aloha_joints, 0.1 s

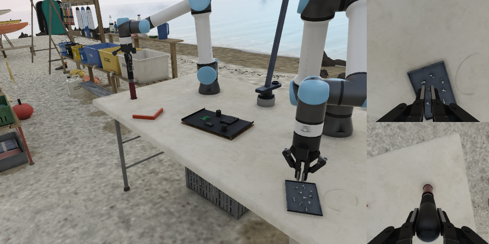R joints -47 4 105 109 90 -32, 499 -694 214, 0 0 -100, -26 -97 0, 36. L joints -29 15 118 133 90 -12, 556 547 65, 0 0 -100, -30 95 0, 8. Camera 1263 898 590, -54 -73 -41, -79 61 -6
[-0.513, 0.262, 2.063, 2.320, 1.572, -0.212, 0.10, -0.819, 0.073, 1.841, 1.911, 1.569, -0.558, 0.42]

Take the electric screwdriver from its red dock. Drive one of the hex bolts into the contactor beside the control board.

[-0.502, 0.270, 2.055, 2.321, 1.572, -0.445, 0.11, -0.819, 0.073, 1.841, 1.910, 1.570, -0.557, 0.24]
